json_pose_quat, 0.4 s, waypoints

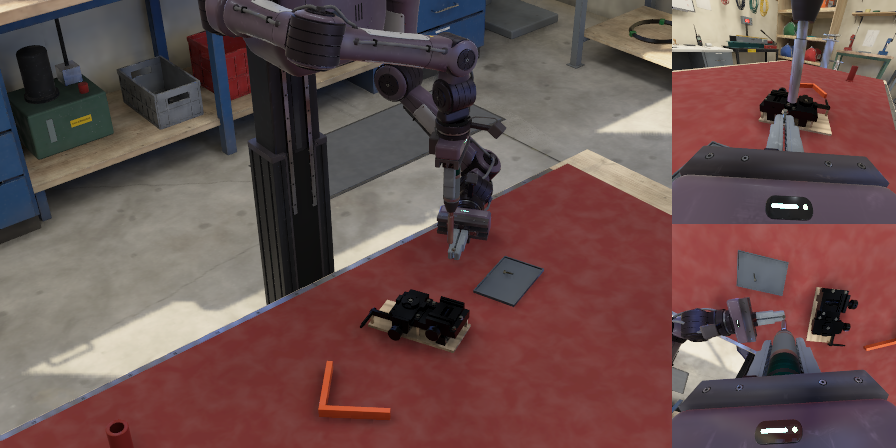R 436 42 261, 0 0 -100, 58 -82 0, 34. L 434 53 91, 57 -81 -15, -82 -58 1, 3. Base. Camera 1619 -1061 1263, -68 47 -56, 59 80 -5
{"right": {"position": [0.436, 0.042, 0.261], "rotation": [0.000, 0.953, 0.303, 0.000], "gripper": 0.034}, "left": {"position": [0.434, 0.053, 0.091], "rotation": [0.301, 0.675, -0.346, 0.578], "gripper": 0.003}, "base": [0.000, 0.000, 0.000]}

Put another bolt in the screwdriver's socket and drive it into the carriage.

{"right": {"rotation": [-0.001, 0.953, 0.304, 0.001], "gripper": 0.000}, "left": {"position": [0.436, 0.052, 0.091], "rotation": [0.300, 0.675, -0.349, 0.577], "gripper": 0.000}, "base": [0.000, 0.000, 0.001]}
